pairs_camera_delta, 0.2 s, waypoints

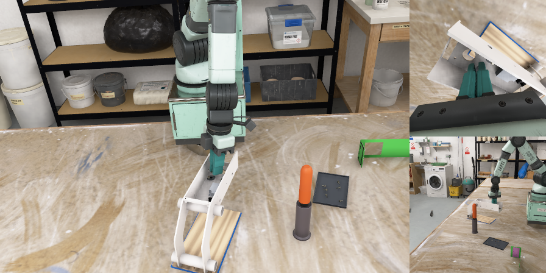R 32 90 1097, -4 87 49, 43 46 -78, 6. Camera 1579, -8 -84 -54

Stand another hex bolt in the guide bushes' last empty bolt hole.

position x=+0 y=+0 z=+0 rotation rx=+0.0 ry=+0.4 rz=+0.3 grip=-6
